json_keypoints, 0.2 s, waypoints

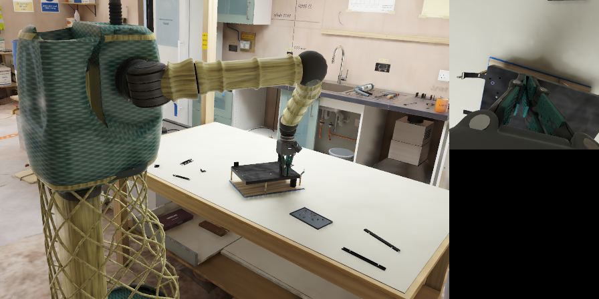R 766 -151 97, 0 -4 -100, -97 23 0, 7. Base. Camera -456 -1370 800, 55 76 -34, 82 -57 4
{"arm": {"points": [766.1, -147.0, 217.3, 778.6, -154.3, 97.4, 752.8, -148.1, 97.3]}, "base": [0.0, 0.0, 0.000]}

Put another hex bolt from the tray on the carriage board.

{"arm": {"points": [767.3, -145.8, 216.0, 779.4, -153.8, 96.1, 753.6, -147.7, 96.0]}}
